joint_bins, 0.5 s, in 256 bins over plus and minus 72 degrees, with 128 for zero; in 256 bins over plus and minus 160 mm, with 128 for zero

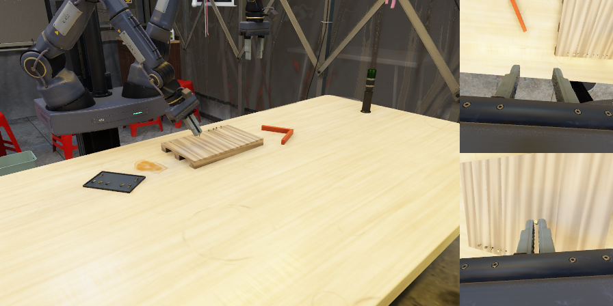R joints -46 61 -11 101 25 5 9, 433 160 75, 27 40 -88, 16 -92 -36, 6. L joints 4 12 -25 87 -13 73 -25, 399 451 302, 0 0 -100, 1 -100 0, 48. Torso joints 515. Base. Camera 1380 -455 477, -72 57 -40, 63 78 0

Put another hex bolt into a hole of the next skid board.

68 150 100 130 137 112 134 0 128 128 128 128 128 128 128 110 128 128 128 128
